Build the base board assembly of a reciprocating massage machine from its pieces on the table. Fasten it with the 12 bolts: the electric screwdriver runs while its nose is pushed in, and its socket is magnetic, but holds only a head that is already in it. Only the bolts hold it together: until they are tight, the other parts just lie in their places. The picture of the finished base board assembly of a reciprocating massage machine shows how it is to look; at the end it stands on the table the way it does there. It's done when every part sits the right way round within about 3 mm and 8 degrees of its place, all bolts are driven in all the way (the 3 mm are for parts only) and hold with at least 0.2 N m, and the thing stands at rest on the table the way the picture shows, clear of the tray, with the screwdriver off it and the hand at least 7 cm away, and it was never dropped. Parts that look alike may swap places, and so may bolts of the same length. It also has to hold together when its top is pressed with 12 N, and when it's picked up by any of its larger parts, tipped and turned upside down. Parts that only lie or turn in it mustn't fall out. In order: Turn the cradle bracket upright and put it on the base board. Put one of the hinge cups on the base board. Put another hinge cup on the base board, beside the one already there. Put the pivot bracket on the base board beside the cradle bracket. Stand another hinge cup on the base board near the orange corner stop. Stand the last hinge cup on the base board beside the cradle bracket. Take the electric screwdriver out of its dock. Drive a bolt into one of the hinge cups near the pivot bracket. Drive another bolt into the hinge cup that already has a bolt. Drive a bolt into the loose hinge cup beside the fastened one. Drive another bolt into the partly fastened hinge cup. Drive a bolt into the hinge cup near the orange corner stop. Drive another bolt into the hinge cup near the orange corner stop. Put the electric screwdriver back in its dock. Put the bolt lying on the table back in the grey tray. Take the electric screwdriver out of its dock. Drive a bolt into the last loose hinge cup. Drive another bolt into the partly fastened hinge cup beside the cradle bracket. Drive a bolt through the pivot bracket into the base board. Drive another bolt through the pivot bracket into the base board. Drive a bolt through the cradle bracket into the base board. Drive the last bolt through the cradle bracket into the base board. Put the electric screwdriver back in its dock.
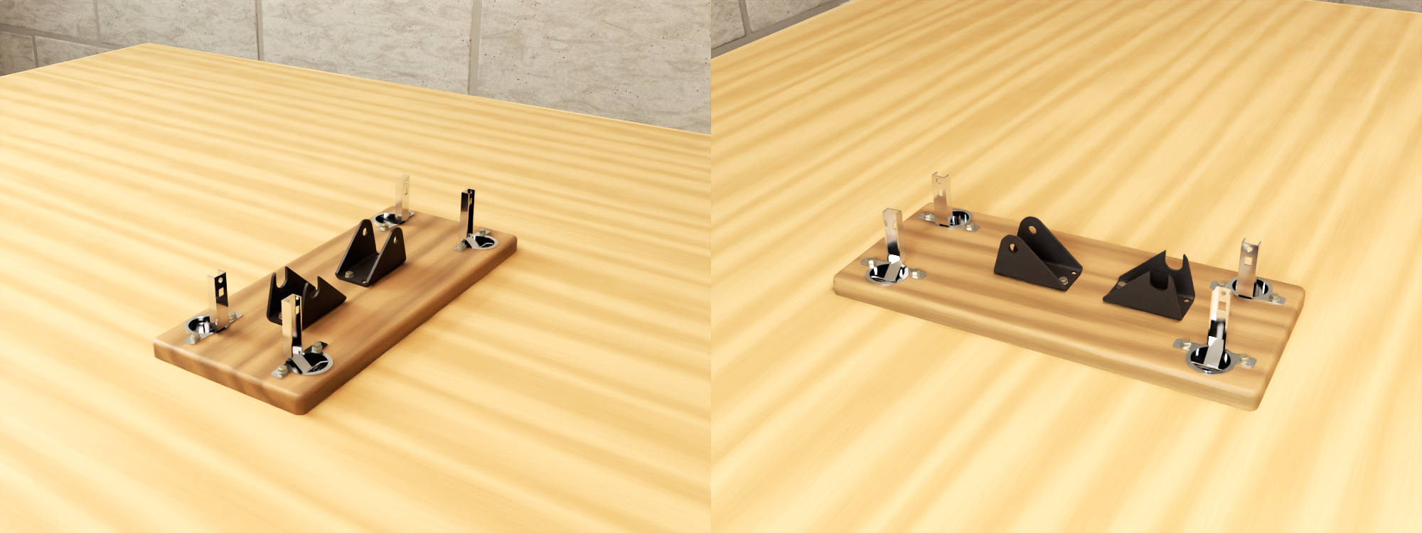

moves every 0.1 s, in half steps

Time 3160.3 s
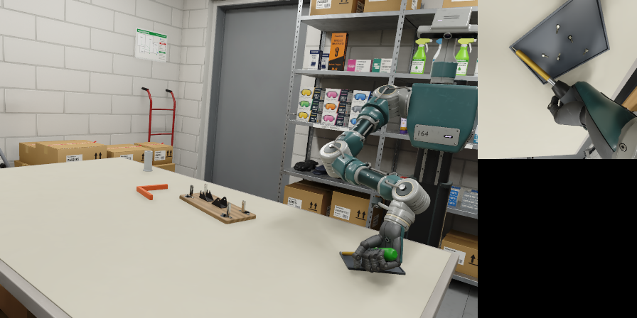C511 R580599455414535462540591494000t535564603i521538568m505536568r491531565l479530563e586549547

R508514499512482467500
R509512501511484465500i501509489
R510512502513484464500
R510512502511482465500
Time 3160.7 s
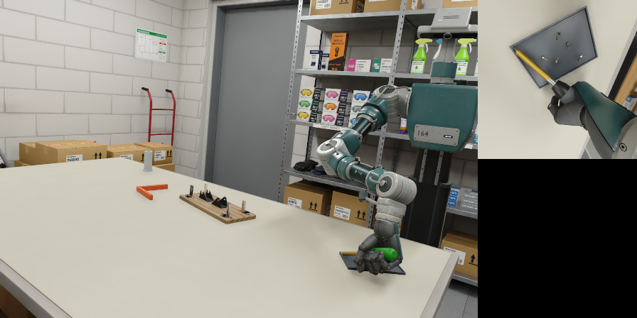C511 R583603455431559458562578509000t535564603i520538568m505536568r491531565l479530563e584548548

R509508501509486475500
R506500498i500508488
R505496496
R505492496499498498500
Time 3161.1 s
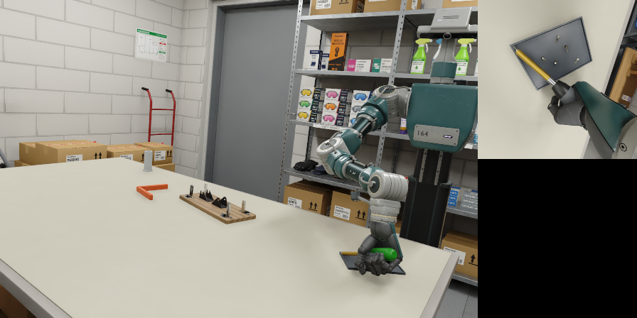C511 R584604454441568457569570515000t535564603i520538568m505536568r491532565l479530563e584547547

R508490492
R510490487r500509487
R508492488m500507489
R505494496
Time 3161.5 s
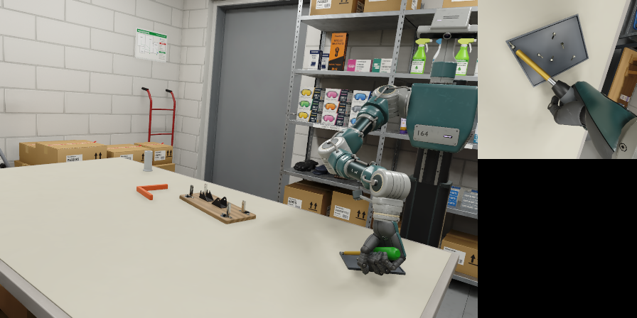C511 R585603452441568456570570515000t535564603i520538568m505536568r491532565l479530563e585546545

hold
Rr499509487
hold
hold
hold
Ri501508488
hold
hold
Rm500507490
hold
hold
Rr498509487
hold
hold
hold
hold
hold
hold
hold
Rr499509486
hold
hold
hold
hold
hold
hold
hold
hold
Rr500509486
hold
hold
hold
hold
Rm500507489r499509486
hold
hold
hold
hold
hold
hold
Rr498509486
hold
hold
hold
hold
hold
Rr499509486l500510485
hold
hold
hold
hold
Rl499509485
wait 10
Rr500509486
hold
hold
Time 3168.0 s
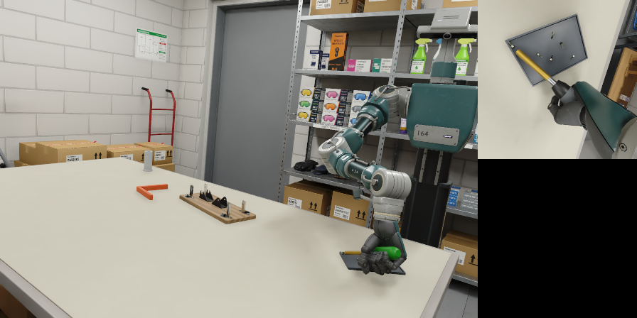C511 R585603452441568456570570515000t535564603i520538568m505536568r491532565l479530563e585546545

hold
hold
Rr499509486
hold
hold
hold
hold
Rm499507490
hold
Rr498509486
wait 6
Rm500507489r499509486l499510486
hold
hold
hold
hold
hold
Rl499509485
hold
hold
R499500503499502503500m500507489r500509486
R498504505498504505500
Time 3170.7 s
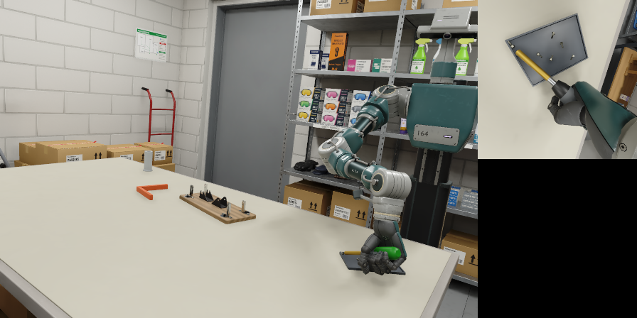C511 R585603452440567456569571515000t535564603i520538568m505536568r491532565l479530563e585546545

R498506505499504507500
R498504505499502507500
R499502507
R499500509
